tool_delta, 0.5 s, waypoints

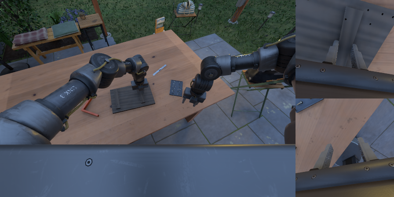R 260 634 334, 1 100 0, 94 -1 -34, 59. L -56 719 472, 0 100 -1, 97 0 25, 29. Base. Head 0 60. Camera 747, 0 87 50, 100 0 0

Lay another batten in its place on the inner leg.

R500500500 L500501501500500500511 B500500500 E501500
